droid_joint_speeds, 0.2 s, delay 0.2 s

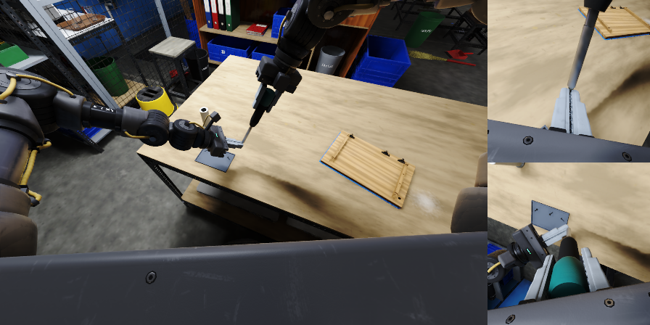R joints 121 21 -117 95 -48 37 -8, 536 -80 255, -10 37 -92, 2 -93 -38, 36. L joints 92 29 -124 110 1 -8 -96, 515 -5 98, 22 -82 -54, -97 -26 0, 2. Torso joints 659. Base. Camera 120 -3 581, 54 -3 -84, -5 -100 0

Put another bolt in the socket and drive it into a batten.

[0.01, 0.00, -0.05, -0.01, 0.05, 0.05, -0.28, 0.99, 0.00, 0.00, 0.00, 0.00, 0.00, 0.00, 0.00, 1.00, 0.000, 0.000, 0.000, 0.00]
